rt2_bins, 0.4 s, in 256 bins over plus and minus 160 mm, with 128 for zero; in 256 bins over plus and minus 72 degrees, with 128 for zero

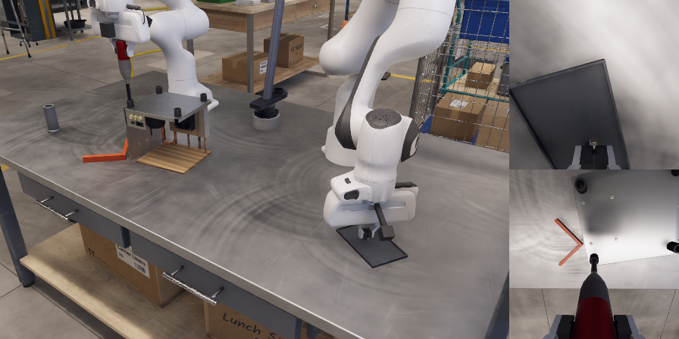R 476 -163 1111, 0 0 -100, 0 100 0, 34. L 460 589 801, 0 0 -100, 68 -73 0, 2. Camera 1266 853 1408, -71 -51 -48, -58 81 0

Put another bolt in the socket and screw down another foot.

0 128 128 128 128 128 128 254 128 119 143 124 128 139 255
